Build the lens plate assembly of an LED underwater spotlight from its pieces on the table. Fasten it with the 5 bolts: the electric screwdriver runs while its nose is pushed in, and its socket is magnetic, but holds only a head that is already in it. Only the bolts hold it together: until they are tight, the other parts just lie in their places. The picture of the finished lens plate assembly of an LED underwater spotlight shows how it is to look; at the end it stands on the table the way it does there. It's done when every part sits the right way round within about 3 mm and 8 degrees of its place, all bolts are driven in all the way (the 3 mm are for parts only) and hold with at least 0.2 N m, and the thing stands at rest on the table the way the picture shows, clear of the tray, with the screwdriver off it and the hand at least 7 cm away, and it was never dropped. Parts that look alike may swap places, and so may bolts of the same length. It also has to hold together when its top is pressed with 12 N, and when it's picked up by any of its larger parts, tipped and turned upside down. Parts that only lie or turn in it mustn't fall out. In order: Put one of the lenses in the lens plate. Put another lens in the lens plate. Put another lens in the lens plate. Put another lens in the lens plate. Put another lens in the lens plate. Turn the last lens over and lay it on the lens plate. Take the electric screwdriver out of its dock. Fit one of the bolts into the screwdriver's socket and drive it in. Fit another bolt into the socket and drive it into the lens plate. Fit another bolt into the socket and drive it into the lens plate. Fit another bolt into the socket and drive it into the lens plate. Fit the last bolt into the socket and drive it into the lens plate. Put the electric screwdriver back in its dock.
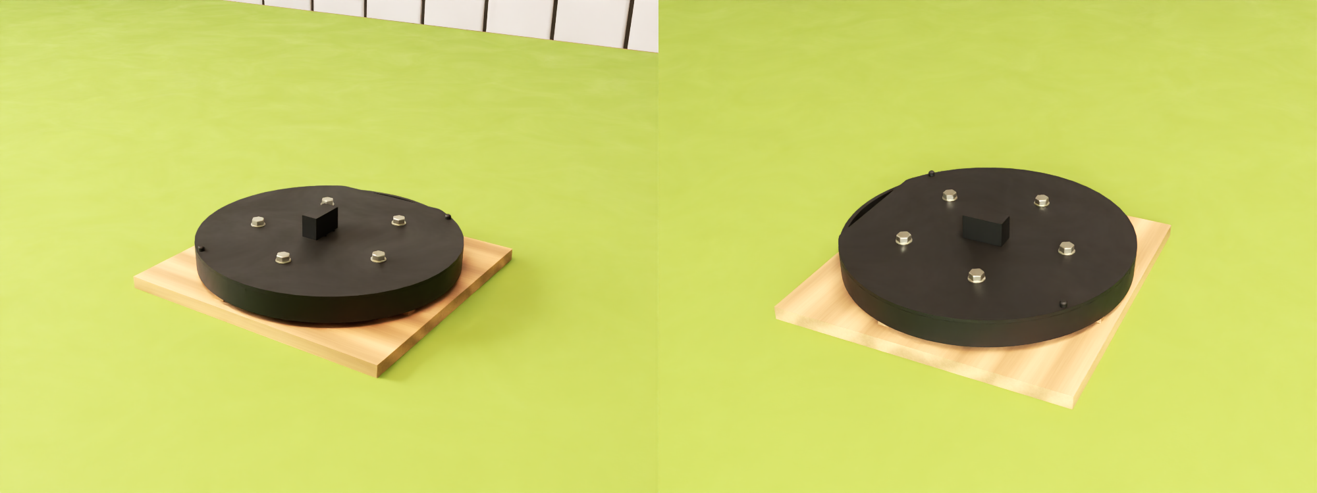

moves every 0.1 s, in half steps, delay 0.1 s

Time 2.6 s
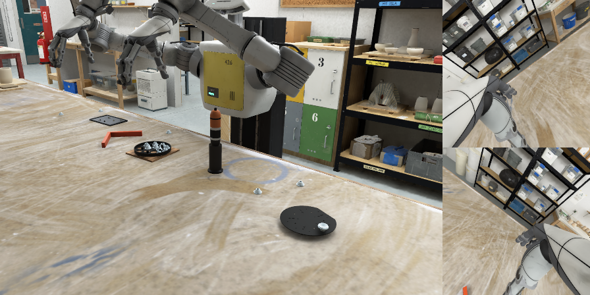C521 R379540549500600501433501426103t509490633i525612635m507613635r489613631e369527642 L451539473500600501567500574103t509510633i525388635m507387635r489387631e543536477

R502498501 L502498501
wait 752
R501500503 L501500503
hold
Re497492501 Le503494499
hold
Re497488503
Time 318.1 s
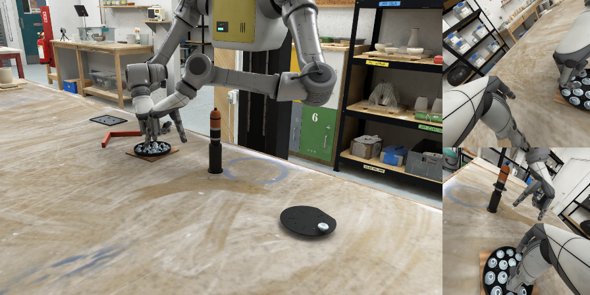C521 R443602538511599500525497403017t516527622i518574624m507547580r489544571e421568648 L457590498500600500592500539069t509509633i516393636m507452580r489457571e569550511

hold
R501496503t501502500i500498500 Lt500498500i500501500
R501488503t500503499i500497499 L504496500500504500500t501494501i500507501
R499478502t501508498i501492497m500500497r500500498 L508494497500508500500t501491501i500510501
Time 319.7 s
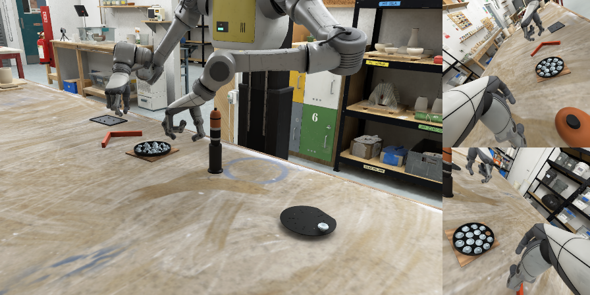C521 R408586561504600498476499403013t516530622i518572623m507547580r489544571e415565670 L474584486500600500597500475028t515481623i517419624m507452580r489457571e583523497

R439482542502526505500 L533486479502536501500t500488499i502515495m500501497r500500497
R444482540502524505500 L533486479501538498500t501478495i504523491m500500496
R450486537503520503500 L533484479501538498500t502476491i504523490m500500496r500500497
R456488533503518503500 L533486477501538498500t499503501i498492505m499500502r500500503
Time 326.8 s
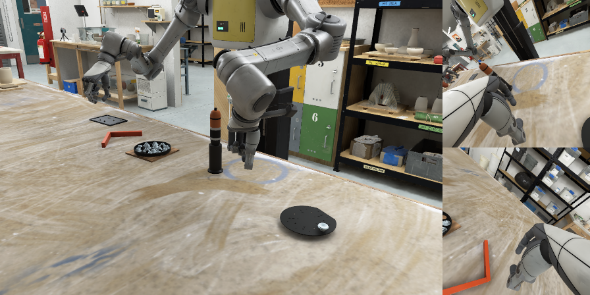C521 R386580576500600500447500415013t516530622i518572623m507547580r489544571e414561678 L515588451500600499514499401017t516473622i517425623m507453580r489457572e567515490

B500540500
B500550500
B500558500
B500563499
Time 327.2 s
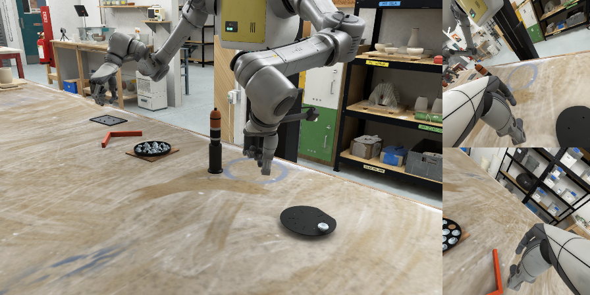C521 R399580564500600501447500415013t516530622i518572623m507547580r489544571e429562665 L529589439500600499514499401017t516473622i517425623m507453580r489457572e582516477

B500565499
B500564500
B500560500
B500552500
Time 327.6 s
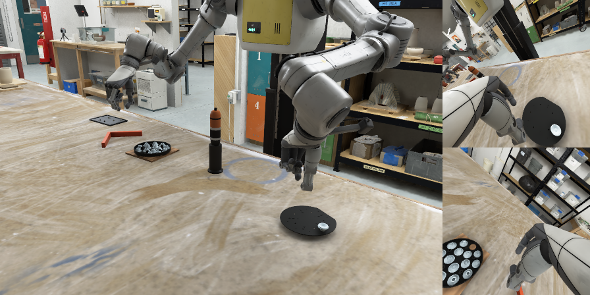C521 R419580546500600501447500415013t516530622i518572623m507547580r489544571e449562647 L549589421500600500514500401017t516473622i517425623m507453580r489457572e601515459

B500542500
B500531500
B500518500
hold
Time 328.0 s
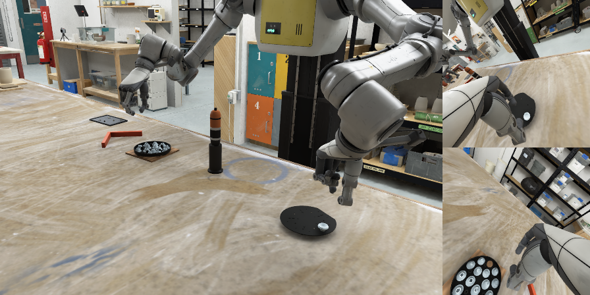C521 R431580535499600501447500415013t516530622i518572623m507547580r489544571e459561638 L561589410500600500514500401017t516473622i517425623m507453580r489457572e611515450

hold
R498500504
hold
hold
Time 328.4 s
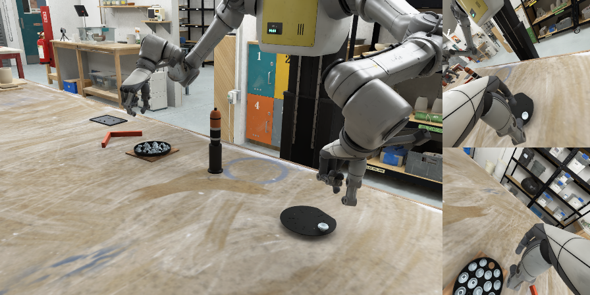C521 R431580535500600501447500415013t516530622i518572623m507547580r489544571e459562638 L560588410500600499514499401017t516473622i517425623m507453580r489457572e611515450

hold
hold
hold
hold
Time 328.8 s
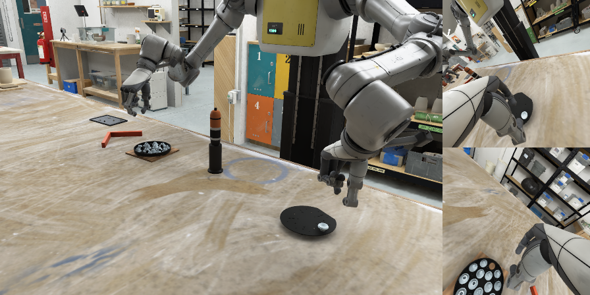C521 R432580535500600501447500415013t516530622i518572623m507547580r489544571e459562638 L561589410500600500514500401017t516473622i517425623m507453580r489457572e611515450

hold
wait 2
L500500504
L498506506
L497516507
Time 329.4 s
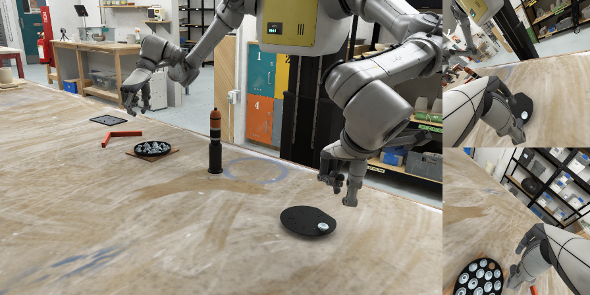C521 R431580535500600501447500415013t516530622i518572623m507547580r489544571e459562638 L561589410500600500514500401017t516473622i517425623m507453580r489457572e611516450

L496528509
L495536511
L495536513
L498532510
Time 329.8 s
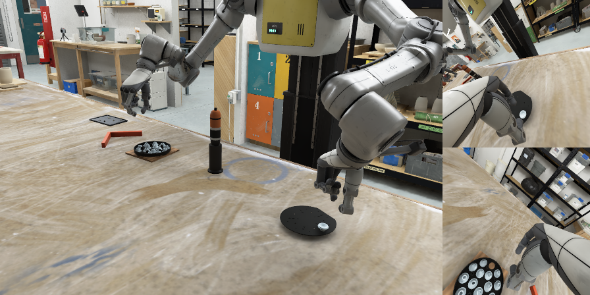C521 R431580535500600501447500415013t516530622i518572623m507547580r489544571e459562638 L560595411500600500514500401017t516473622i517425623m507453580r489457572e609520451

L499526508
L497520507
L498514506
L500508506
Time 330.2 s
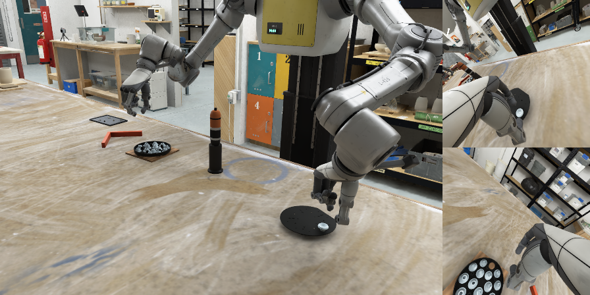C521 R431580535500600501447500415013t516530622i518572623m507547580r489544571e459562638 L559601412500600500514500401017t516473622i517425623m507453580r489457572e607522452

L500502504
hold
hold
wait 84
L500502506
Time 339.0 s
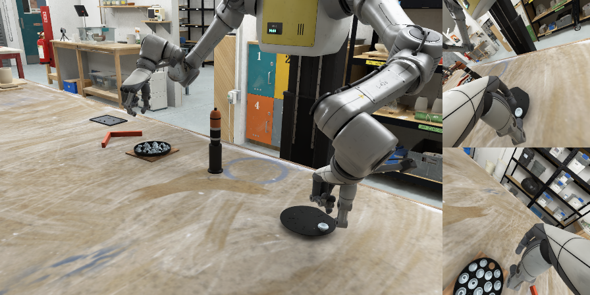C521 R431580535500600501447500415013t516530622i518572623m507547580r489544571e459562638 L559602413500600500514500401017t516473622i517425623m507453580r489457572e607523452

L497506507
L494512510
L492516514
L491518516
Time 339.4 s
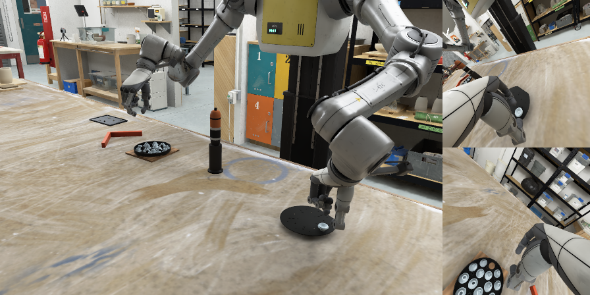C521 R431580535500600501447500415013t516530622i518572623m507547580r489544571e459562638 L558605414500600500514500401017t516473622i517425623m507453580r489457572e606524453

L491518516
L491516516
L492512514
L494508508
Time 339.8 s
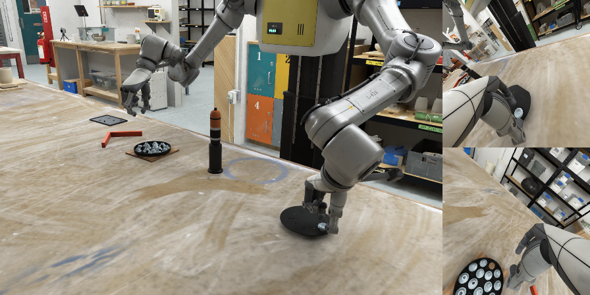C521 R431580535500600501447500415013t516530622i518572623m507547580r489544571e459562638 L556609417500600500514500401017t516473622i517425623m507453580r489457572e605527454

L498506504
hold
L501500503
hold
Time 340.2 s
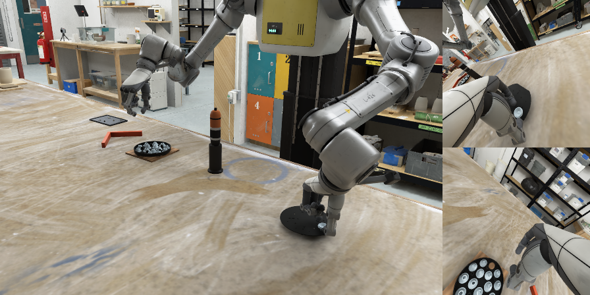C521 R431580535500600501447500415013t516530622i518572623m507547580r489544571e459562638 L555610417500600500514500401017t516473622i517425623m507453580r489457572e604527454

L501498503
hold
Lt500498500i500501501
Lt501495500i500504501
Lt501495500i500505500
Lt501495500i501506500
Lt501495500i501506500
Lt501495500i501505500
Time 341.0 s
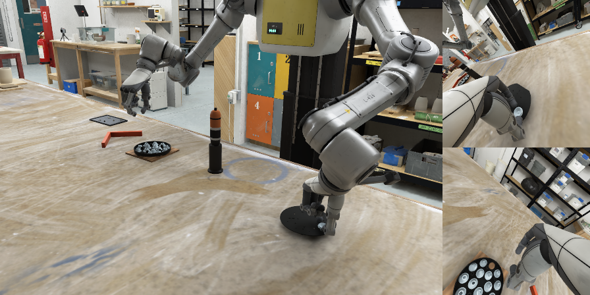C521 R431580535500600501447500415013t516530622i518572623m507547580r489544571e459562638 L555610417500600500514500401008t517467622i518431624m507453580r489457572e604527454

Lt501495500i501506500
Lt500500499i500503500
Lt500497498i500503498m500500499r500500499
Lt501492497i501507496m500500497r500500497
